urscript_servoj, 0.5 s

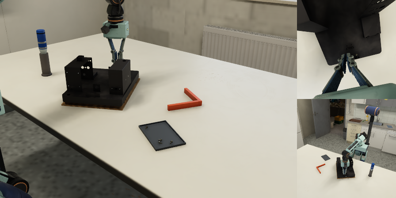R joints -28 62 -48 69 45 67 127, 652 39 75, 0 0 -100, -54 84 0, 5. Torso joints 306. Base. Camera -203 -953 514, 66 62 -42, 69 -73 0
servoj([-0.4919, 1.0885, -0.8391, 1.2021, 0.7939, 1.1760, 2.2123])
rq_move(245)
set_torso([0.306])
set_base([0.000, 0.000, 0.0000])

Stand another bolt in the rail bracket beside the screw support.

servoj([-0.4908, 1.0926, -0.8328, 1.2051, 0.7963, 1.1642, 2.2027])
rq_move(255)
